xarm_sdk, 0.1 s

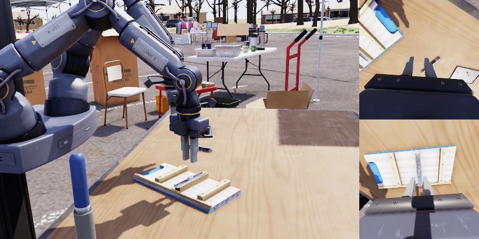R 553 -57 860, 0 0 -100, 85 -52 0, 20. L 453 181 893, -1 0 -100, -31 95 0, 26. Base. Camera 738 -965 1231, -22 94 -27, 98 22 -4
right.set_servo_cartesian([552.9, -56.7, 860.3, -179.9, 0.0, 58.6])
right.set_gripper_position(151)
left.set_servo_cartesian([452.6, 181.1, 893.3, -179.9, -0.4, -161.7])
left.set_gripper_position(203)
base.move(0.0, 0.0, 0.0)

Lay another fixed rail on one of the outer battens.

right.set_servo_cartesian([552.8, -56.7, 860.3, -179.9, 0.0, 58.6])
right.set_gripper_position(147)
left.set_servo_cartesian([467.5, 185.0, 874.3, -180.2, -0.1, -178.5])
base.move(0.1, 0.0, 0.0)
